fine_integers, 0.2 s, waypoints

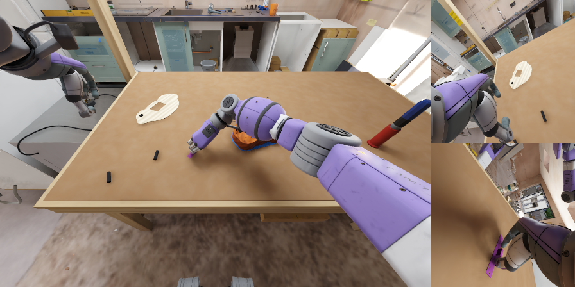R 557 80 777, 27 48 -84, -83 55 5, 14, tips 15 26 125, 15 68 125, 6 43 74, -10 40 66. L 479 290 1033, 0 0 -100, -94 -35 0, 30, tips 16 -15 107, 16 -78 108, 6 -44 74, -10 -40 66. Base. Head 0 50. Camera 181 0 1247, 64 0 -77, 0 -100 0
55706,8013,77663,-12196,23213,4226,1427,1453,2626,12476,1514,6763,12540,622,4344,7389,-978,4017,6568,47924,29003,103285,-25754,17935,33,3037,1561,-1547,10736,1586,-7806,10764,634,-4362,7413,-1004,-4030,6552,0,0,0,0,8714

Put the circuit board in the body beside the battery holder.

55713,8018,77490,-12198,23220,4211,1337,1612,2756,12359,1553,6747,12534,617,4343,7378,-976,4016,6577,47937,28995,103300,-25753,17937,32,2994,1557,-1541,10742,1563,-7816,10765,635,-4363,7423,-1007,-4029,6561,7,-20,0,0,8709
